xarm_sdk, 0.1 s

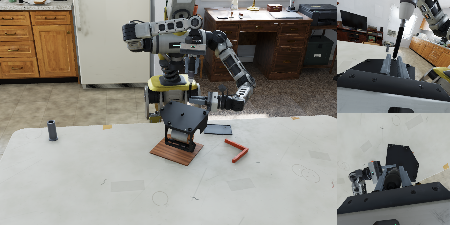R 463 -17 418, 31 -10 -95, -30 -95 0, 30. L 459 -6 272, -30 -95 0, -95 30 0, 17. Base. Camera 1886 -377 1037, -85 16 -49, 17 99 3
right.set_servo_cartesian([463.1, -17.1, 417.7, 180.0, -19.0, -17.3])
right.set_gripper_position(233)
left.set_servo_cartesian([458.9, -5.8, 271.7, -112.3, -89.8, -175.2])
left.set_gripper_position(130)
base.move(0.0, 0.0, 0.0)

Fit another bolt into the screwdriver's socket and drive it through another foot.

right.set_servo_cartesian([462.7, -16.9, 418.8, 180.0, -19.1, -17.3])
right.set_gripper_position(0)
left.set_servo_cartesian([458.3, -5.3, 270.2, -134.1, -89.9, -153.4])
